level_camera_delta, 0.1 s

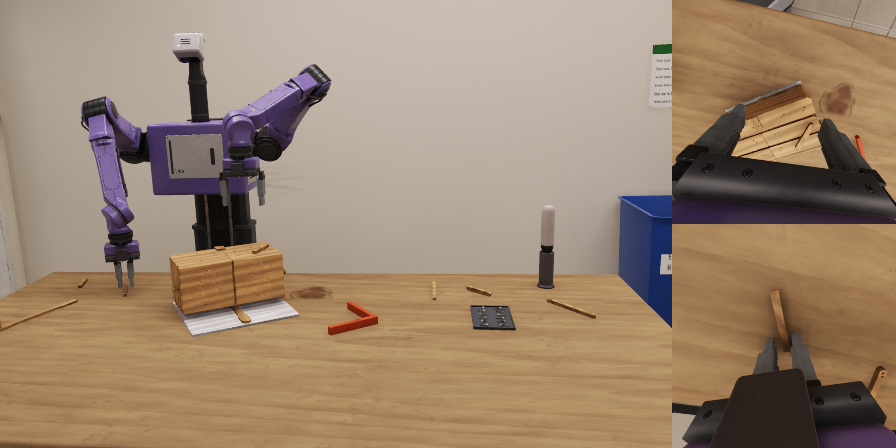R -647 542 1758, 0 100 0, -96 0 -27, 22. L -273 302 1724, 0 100 0, 99 0 -14, 94. Base. Camera 1324, -1 21 98, 100 4 0

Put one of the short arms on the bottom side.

R499507500499500500500 L500500500
